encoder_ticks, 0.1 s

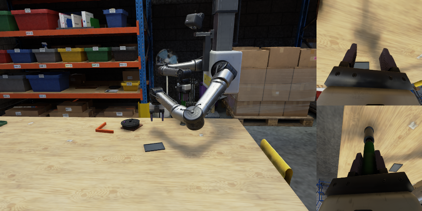R joints 86 0 -91 122 85 -92 92, 272 89 198, 2 1 -100, -50 87 0, 30. L joints 45 41 -52 114 61 -107 147, 459 210 99, 0 0 -100, -100 1 0, 60. Torso joints 295. Base. Camera 449 1434 583, 0 -95 -31, -100 1 -3
3025,2052,1013,3438,3012,1005,3091,30,2561,2512,1458,3340,2746,833,3719,60,295,0,0,2048

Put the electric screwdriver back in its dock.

3015,2054,1000,3437,2997,1011,3090,0,2561,2512,1458,3340,2746,833,3719,60,295,0,0,2048
